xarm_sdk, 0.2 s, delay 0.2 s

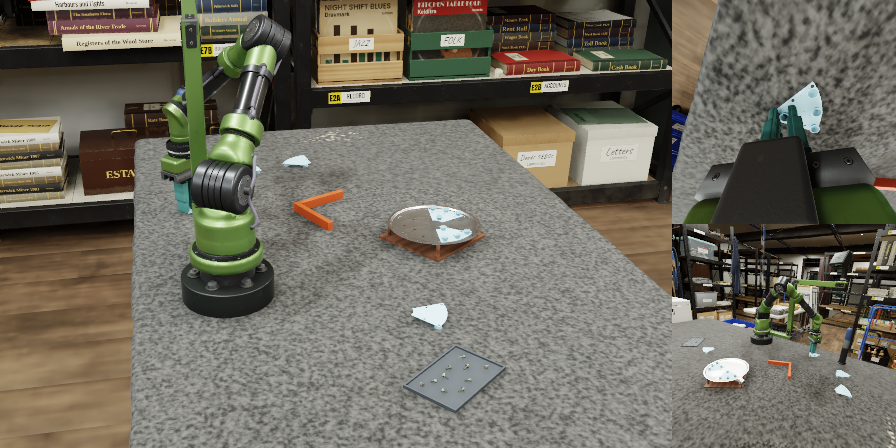R -57 392 775, 0 0 -100, 72 69 0, 13. Camera -90 -1337 1534, 19 88 -43, 98 -21 1
arm.set_servo_cartesian([-56.6, 391.5, 774.6, 179.8, 0.0, 133.9])
arm.set_gripper_position(119)

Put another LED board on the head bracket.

arm.set_servo_cartesian([-51.1, 392.4, 796.0, 179.9, 0.0, 133.4])
arm.set_gripper_position(93)
